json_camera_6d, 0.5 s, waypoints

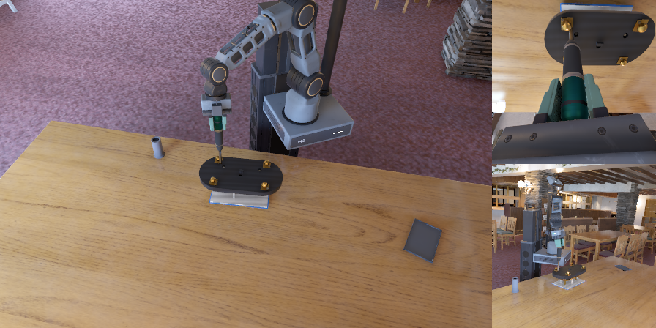R -95 -133 1208, 2 82 58, 99 -7 7, 30. Base. Camera 1088, 1 -68 -73
{"arm": {"position": [-0.095, -0.133, 1.208], "rotation": [-0.102, -0.573, 0.813, 0.995, -0.073, 0.073], "gripper": 0.030}, "base": [0.000, 0.000, 0.000]}

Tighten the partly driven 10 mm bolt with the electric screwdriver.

{"arm": {"position": [-0.094, -0.149, 1.194], "rotation": [-0.102, -0.577, 0.811, 0.995, -0.072, 0.074], "gripper": 0.000}, "base": [0.000, 0.000, 0.000]}
